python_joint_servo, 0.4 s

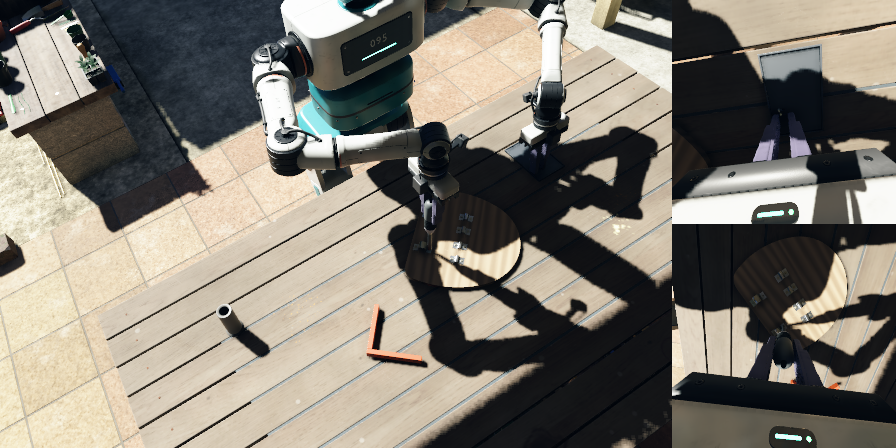R joints 95 24 -95 89 -85 87 -25, 487 -87 179, -1 1 -100, 100 -1 -1, 31. L joints 63 62 -83 103 -109 73 -138, 439 327 18, 7 0 -100, 1 100 0, 16. Torso joints 362. Base. Camera 1113 -584 1287, -54 21 -81, 51 85 -12
right.servo_j([1.664, 0.420, -1.663, 1.546, -1.479, 1.517, -0.439])
right.gripper.move(0.031)
left.servo_j([1.096, 1.090, -1.456, 1.804, -1.908, 1.276, -2.401])
left.gripper.move(0.016)
torso.move(0.362)
base.move(0.000, 0.000, 0.000)

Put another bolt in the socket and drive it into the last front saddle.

right.servo_j([1.665, 0.418, -1.664, 1.546, -1.483, 1.516, -0.437])
right.gripper.move(0.022)
left.servo_j([1.088, 1.088, -1.459, 1.798, -1.913, 1.267, -2.402])
